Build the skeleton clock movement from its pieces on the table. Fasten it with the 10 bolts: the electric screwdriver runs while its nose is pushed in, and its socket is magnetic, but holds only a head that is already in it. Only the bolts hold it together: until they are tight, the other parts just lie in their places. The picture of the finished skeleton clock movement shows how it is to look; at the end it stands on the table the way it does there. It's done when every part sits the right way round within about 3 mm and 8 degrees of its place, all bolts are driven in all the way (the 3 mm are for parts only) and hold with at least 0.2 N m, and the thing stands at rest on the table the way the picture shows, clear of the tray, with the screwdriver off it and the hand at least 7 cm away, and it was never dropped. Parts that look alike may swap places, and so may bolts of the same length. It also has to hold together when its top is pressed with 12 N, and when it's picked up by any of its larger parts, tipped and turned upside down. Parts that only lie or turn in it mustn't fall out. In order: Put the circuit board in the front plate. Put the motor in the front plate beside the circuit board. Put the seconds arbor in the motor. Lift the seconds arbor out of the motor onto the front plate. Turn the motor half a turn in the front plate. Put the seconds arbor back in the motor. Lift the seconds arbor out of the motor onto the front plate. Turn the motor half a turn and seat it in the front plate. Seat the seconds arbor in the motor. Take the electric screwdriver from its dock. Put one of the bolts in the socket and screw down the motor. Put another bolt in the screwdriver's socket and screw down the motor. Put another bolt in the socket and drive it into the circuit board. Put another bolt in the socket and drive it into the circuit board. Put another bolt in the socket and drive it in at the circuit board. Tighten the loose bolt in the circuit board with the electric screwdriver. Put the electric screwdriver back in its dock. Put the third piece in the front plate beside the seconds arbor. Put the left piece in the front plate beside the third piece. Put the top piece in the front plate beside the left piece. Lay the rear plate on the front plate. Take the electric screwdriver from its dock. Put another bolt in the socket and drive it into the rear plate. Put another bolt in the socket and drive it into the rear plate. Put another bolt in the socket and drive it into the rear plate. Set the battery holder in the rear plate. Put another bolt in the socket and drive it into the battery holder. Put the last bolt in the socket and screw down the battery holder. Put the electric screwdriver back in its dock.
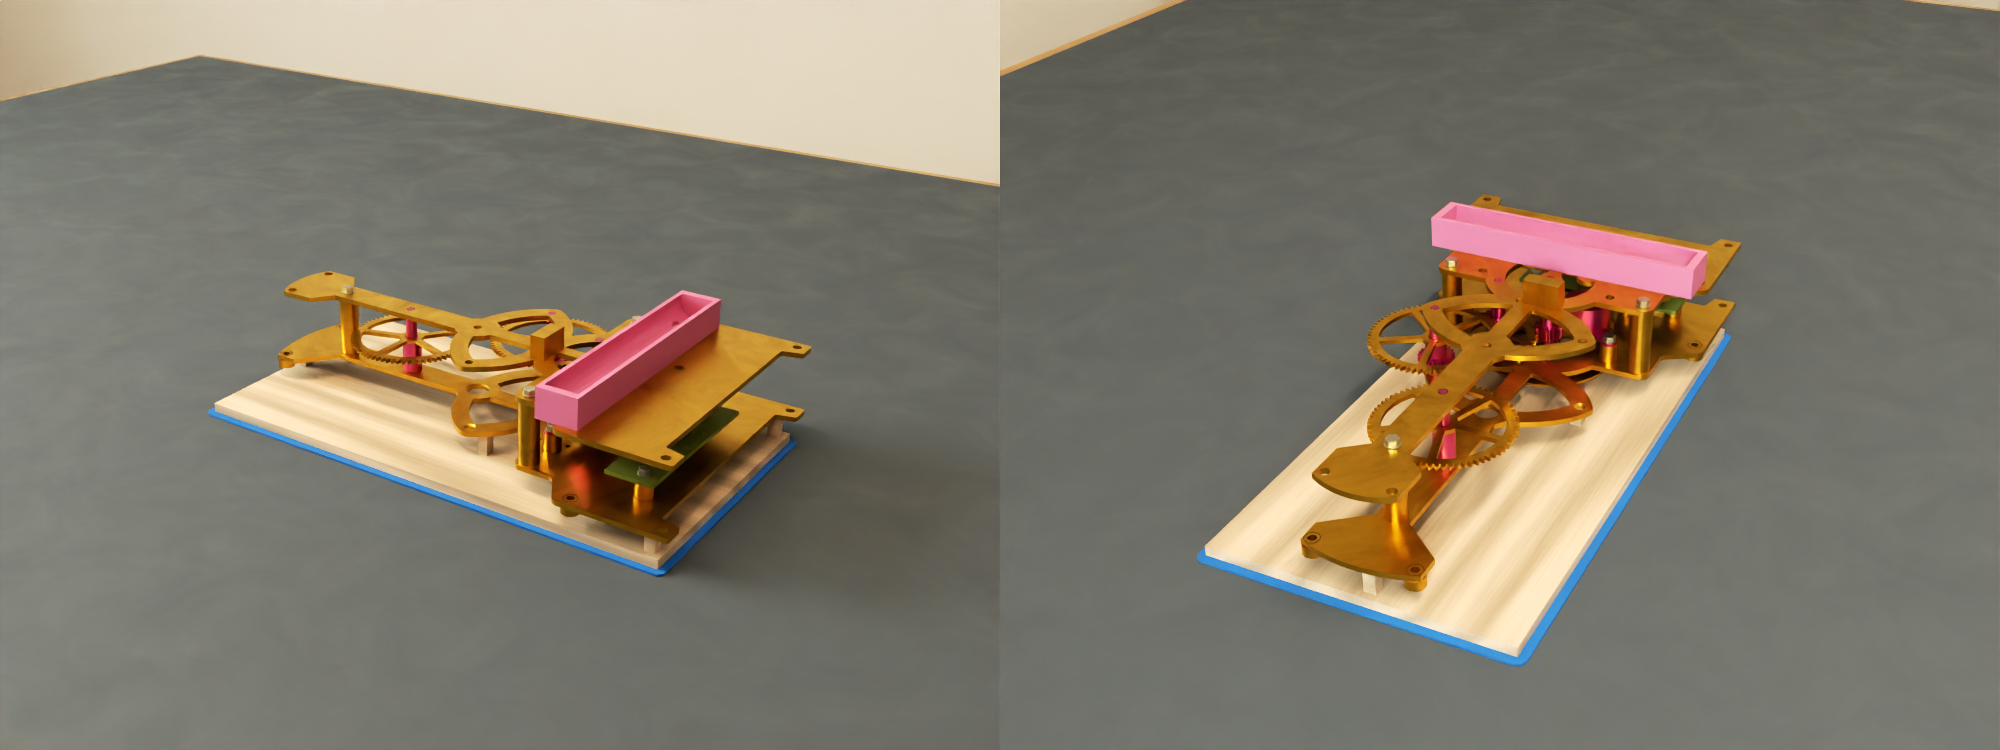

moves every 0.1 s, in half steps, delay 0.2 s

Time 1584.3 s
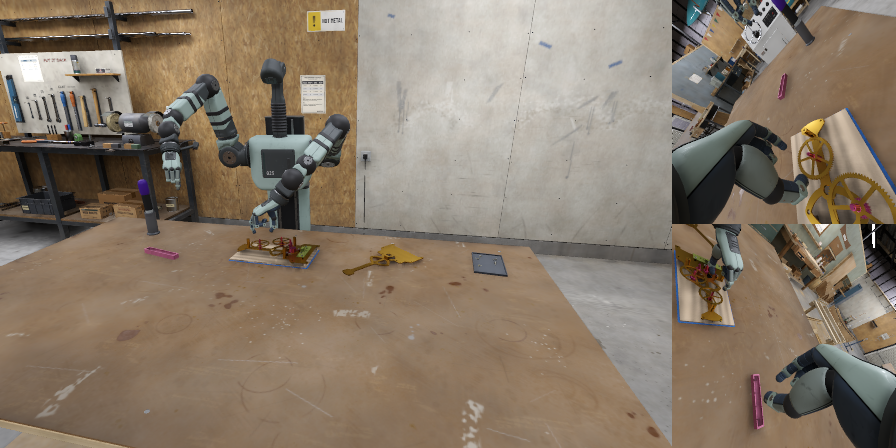C519 R363575558499600500531501405009t513524604i513554605m506537562r492534555e372492640 L439607535497600500598503521044t514497604i512419606m506463562r491466555e502528591

hold
hold
Li500498499
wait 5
L504498501t500493501i500502500
L520492500500498500500t500490501i500505500
L542486496500496500500t500488501i500508500
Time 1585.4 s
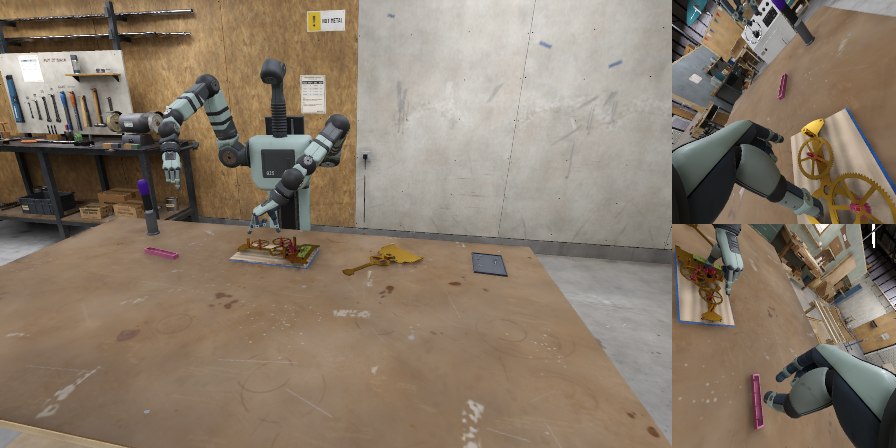C519 R363575558499600500531501405009t513524604i513554605m506537562r492534555e372492640 L439607535497600500598503521059t513510603i513415605m506463562r491466555e502528591

L564480494500494500500t500489500i500507499
L578478494501492499500t500489500
L588478493500490497500t500489500i500505499
L593480492500490497500t500489500i500507500
L593482492501490499500t500490500i500510500
